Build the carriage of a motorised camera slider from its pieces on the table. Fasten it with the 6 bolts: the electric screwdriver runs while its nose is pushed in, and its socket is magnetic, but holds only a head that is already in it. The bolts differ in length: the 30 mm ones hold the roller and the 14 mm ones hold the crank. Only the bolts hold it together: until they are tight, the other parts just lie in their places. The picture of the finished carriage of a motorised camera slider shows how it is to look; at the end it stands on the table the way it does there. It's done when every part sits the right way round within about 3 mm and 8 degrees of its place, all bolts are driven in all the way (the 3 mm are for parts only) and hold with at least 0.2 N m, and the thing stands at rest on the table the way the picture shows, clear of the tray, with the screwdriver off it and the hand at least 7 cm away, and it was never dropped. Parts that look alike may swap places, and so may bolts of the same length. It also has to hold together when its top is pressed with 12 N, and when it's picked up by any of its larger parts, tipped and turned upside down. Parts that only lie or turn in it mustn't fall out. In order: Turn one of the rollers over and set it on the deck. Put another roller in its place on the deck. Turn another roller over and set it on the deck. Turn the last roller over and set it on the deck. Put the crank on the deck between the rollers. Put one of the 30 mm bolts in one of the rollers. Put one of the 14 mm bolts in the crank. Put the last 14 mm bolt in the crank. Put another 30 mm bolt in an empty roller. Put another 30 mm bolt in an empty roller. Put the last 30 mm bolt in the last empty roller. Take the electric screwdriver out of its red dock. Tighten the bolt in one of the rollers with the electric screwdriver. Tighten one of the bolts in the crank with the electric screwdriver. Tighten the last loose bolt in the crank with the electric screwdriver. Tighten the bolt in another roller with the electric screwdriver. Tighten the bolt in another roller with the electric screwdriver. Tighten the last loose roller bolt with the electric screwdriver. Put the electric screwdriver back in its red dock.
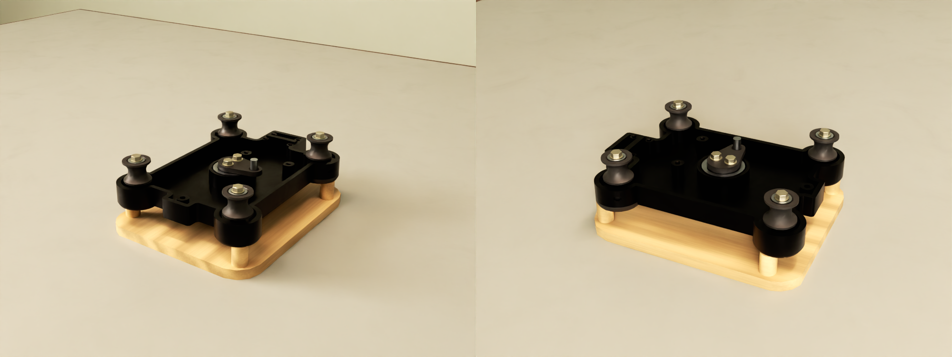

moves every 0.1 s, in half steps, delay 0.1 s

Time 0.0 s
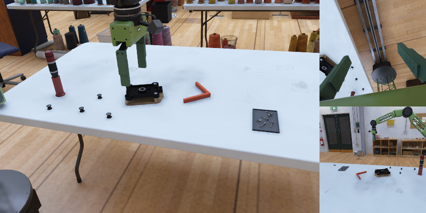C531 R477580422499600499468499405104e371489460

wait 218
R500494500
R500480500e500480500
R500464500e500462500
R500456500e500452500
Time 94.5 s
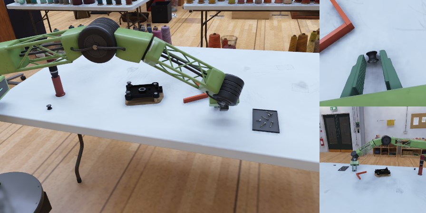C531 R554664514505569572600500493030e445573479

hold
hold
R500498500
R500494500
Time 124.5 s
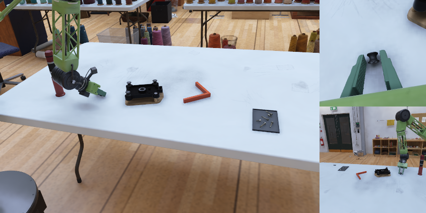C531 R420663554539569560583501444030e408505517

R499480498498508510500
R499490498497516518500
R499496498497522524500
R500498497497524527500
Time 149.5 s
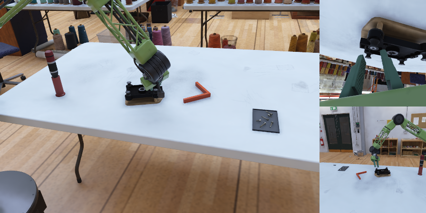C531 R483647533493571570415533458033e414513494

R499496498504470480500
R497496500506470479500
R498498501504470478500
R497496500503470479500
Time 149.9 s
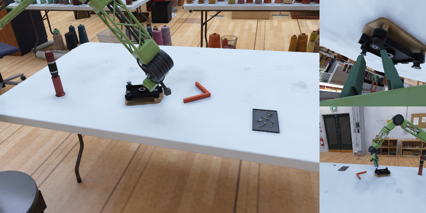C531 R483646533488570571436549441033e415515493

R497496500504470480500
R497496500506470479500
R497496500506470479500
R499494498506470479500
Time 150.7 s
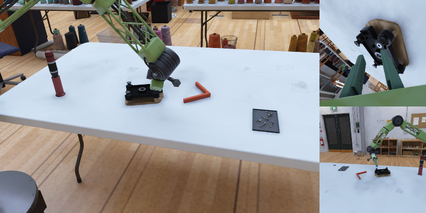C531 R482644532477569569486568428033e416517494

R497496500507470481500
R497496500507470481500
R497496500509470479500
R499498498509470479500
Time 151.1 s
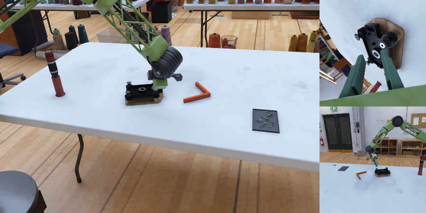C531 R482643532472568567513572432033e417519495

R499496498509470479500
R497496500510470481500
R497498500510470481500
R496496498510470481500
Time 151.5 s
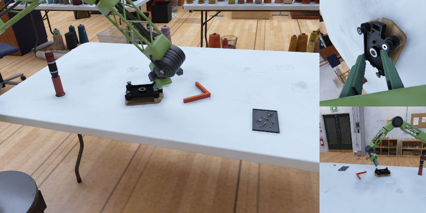C531 R482642532468568566535573442033e418519495

R496494498510470481500
R499496498511470482500
R499498498511470482500
R499496498511470482500
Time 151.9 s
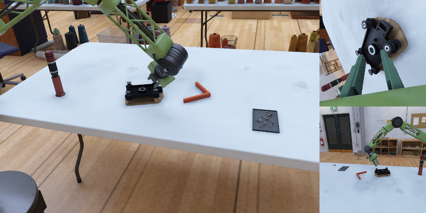C531 R481642532463568563557571458033e418521496

R497494500511468482500
R497496500511468482500
R497496500512470484500
R499494498512470484500
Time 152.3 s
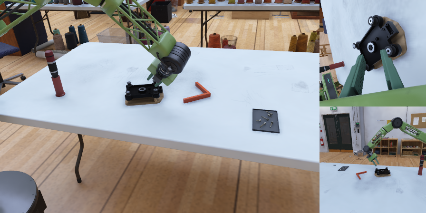C531 R481640532457568560574565480033e419522497

R500498500514470483500
R497498500514470483500
R497496500512470484500
R497496500514470485500
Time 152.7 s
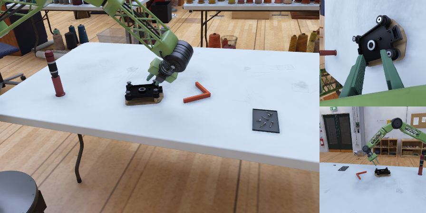C531 R480640532453567557583555504033e420524498

R497496500514468485500
R497496497514468485500
R497496500517470486500
R497498497517470486500
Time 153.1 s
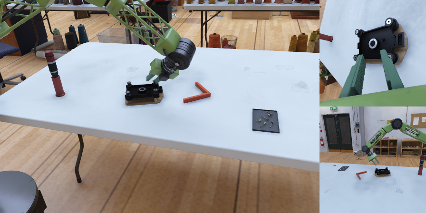C531 R480638532447567552585544529033e421525500

R499496498515470487500
R497494500515470487500
R497496500516468488500
R497496500518468487500
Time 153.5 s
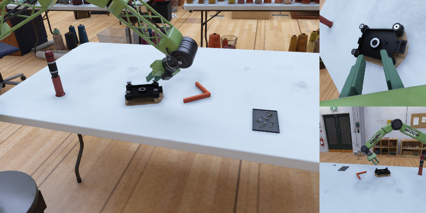C531 R479637532442566548578528556033e422527502

R497498500518470487500
R499496498516470488500
R500496500518470490500
R497494500518470490500
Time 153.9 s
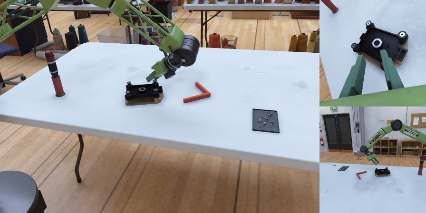C531 R479636531438566543567515573033e423529503

R496494498516472491500
R496494498513478494500
R499496498510486496500
R499494498506492498500
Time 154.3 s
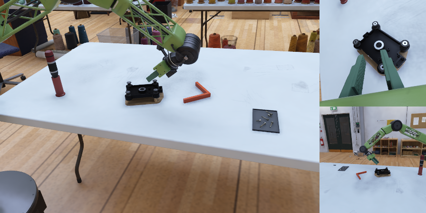C531 R478635531434564539552502585033e423530505

hold
hold
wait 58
B502498500
B509494500
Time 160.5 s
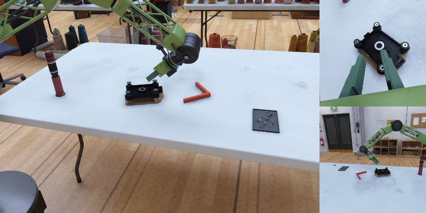C531 R478635531434564538551501586033e423530505

B520489500
B531482500
B540476500
B547473500
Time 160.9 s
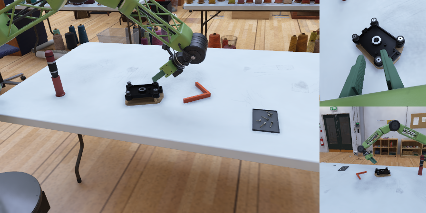C531 R486635529434564538551501586033e432530503

B552470500
B555468500
B557467499
B555468500
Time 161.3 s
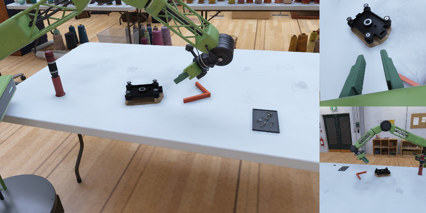C531 R510635521434564538551501586033e456530495

B552470500
B546473500
B540477500
B531482500
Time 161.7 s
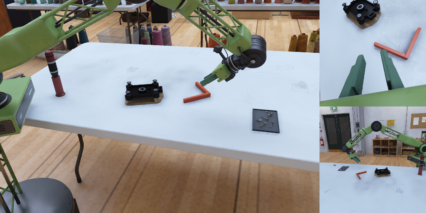C531 R536635512434564538551501586033e481530487

B521487500
B511494500
hold
hold
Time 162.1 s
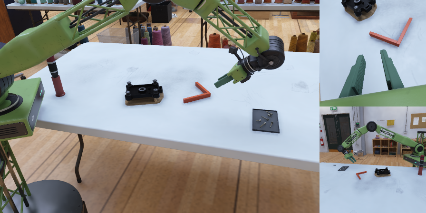C531 R547635509434564538551501586033e492530483

hold
hold
hold
hold
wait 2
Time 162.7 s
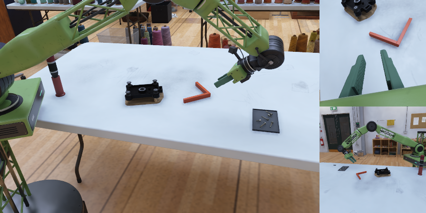C531 R546635509434564538551501586033e492530483

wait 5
R505502496
R519504486499502496500
R537508473498502489500
R555510460493502480500
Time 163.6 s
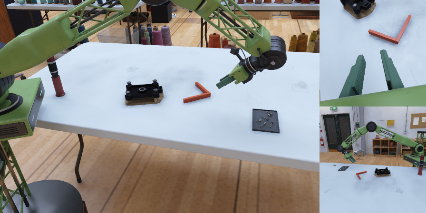C531 R549635507435566539551500586033e492531483

R564514452489502472500
R569514448487502466500
R569514445485500465500
R572516445484500463500
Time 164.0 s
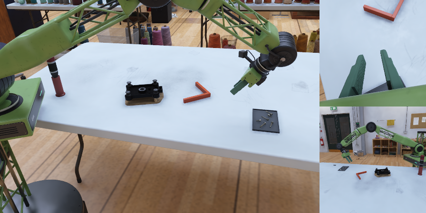C531 R563638496451581533552496585033e493532478

R573516444483498465500
R573514444481498463500
R573514444481496463500
R575514443483496465500
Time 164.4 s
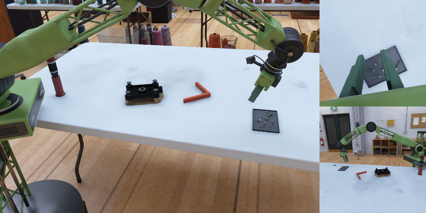C531 R578642484473594522549494587033e492531475

R578516443483494465500
R579516442481494463500
R582512442481494463500
R584514441483492465500
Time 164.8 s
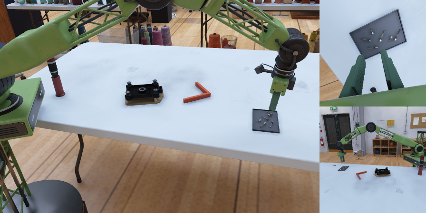C531 R595645472497600509544493590033e493532472

R584516441483492465500
R582516439483492465500
R584516438481490466500
R584518438481490466500
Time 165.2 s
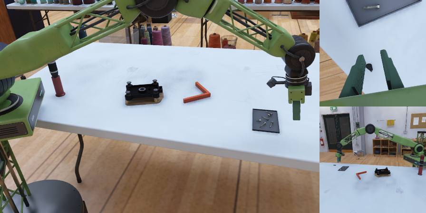C531 R615649457524597496535495594033e495539468

R582520439483490465500
R578526440485492471500
R567530449489496478500
R540536470494498487500
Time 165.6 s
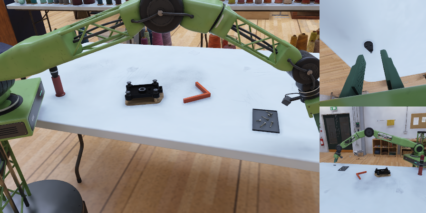C531 R631655445543590489529498596033e499550464

R516530488
R506516498
hold
hold
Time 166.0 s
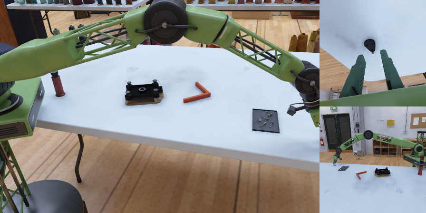C531 R633659443545588488529499596033e500554463

hold
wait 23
R500500500500500500497
R499510498500498500500
R499520498500496500500
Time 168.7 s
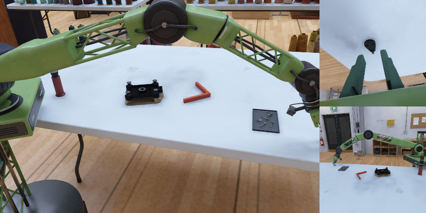C531 R633659443545588488529499596031e500554463

R500524500500494500500
R500520500
R500516500
R502514499
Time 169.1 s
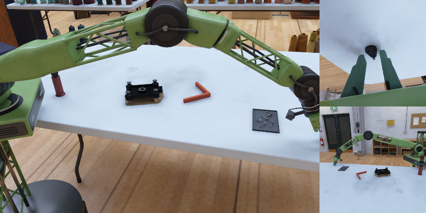C531 R633664443545588489525499597030e501557462

R502508499
hold
R500500500500498500490
R500500500500498500470
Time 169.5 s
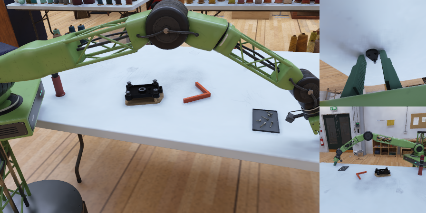C531 R633665443546588489525499597030e501558462

hold
hold
hold
hold
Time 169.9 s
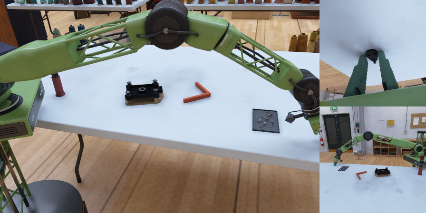C531 R633665443546588490525499597024e501558462

hold
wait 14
R496490501
R490478506
R467470520501502504500
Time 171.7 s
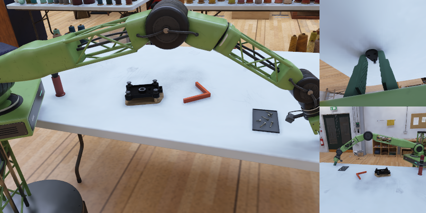C531 R633665443546588490525499597023e501557462

R439474537505506512500
R422480547509516513500
R416488552510524515500
R412492558510530515500
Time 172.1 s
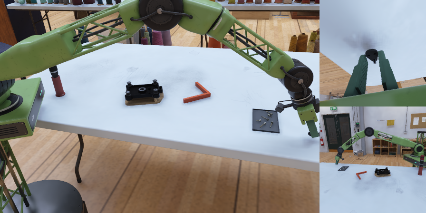C531 R619659451539591490533496594023e495539467

R411492559510532515500
R408492559509534513500
R407496560507534515500
R405494559506534513500
